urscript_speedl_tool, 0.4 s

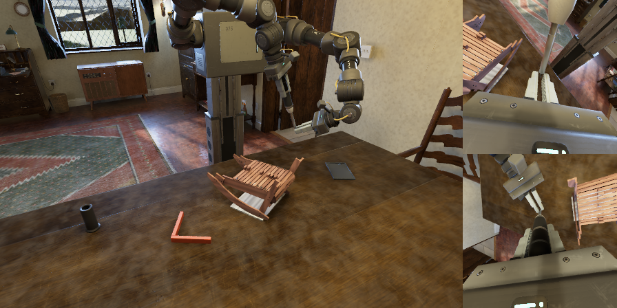R 200 254 981, 35 93 10, -55 29 -79, 30. L 269 417 995, -79 47 39, 33 -21 92, 10. Base. Camera 657, -1 47 88, 100 2 0

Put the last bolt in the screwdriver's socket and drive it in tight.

speedl(in_tool([-0.001, 0.002, -0.002, 0.00, 0.00, 0.00]), a=5) # right
rq_move(255) # right
speedl(in_tool([-0.020, 0.004, -0.034, 0.00, 0.00, -0.04]), a=5) # left
rq_move(232) # left
set_base([0.000, 0.000, 0.000])
